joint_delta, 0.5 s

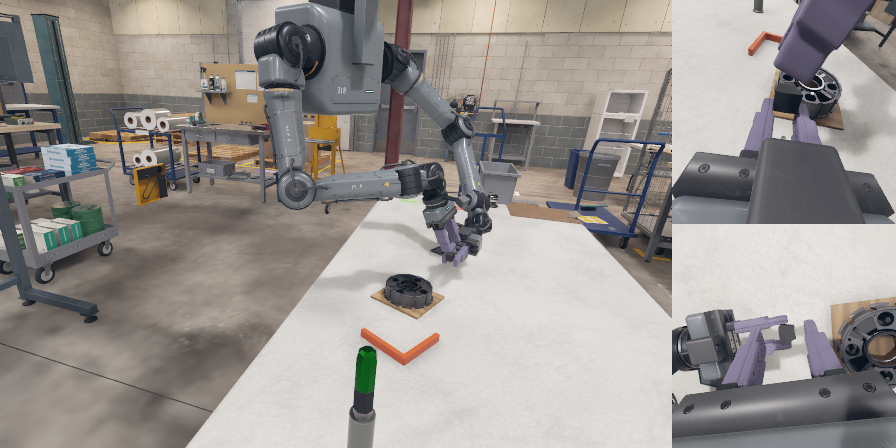R joints 9 7 -44 100 -31 -75 -100, 410 56 152, 34 24 -91, 0 -97 -26, 44. L joints 44 38 -101 69 -1 47 37, 410 80 91, 1 -96 -28, -100 -1 0, 25. Torso joints 557. Base. Camera 775 -907 549, -60 73 -34, 76 65 4

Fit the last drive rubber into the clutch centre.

R516510470467526532509485 L500500500500500500500492
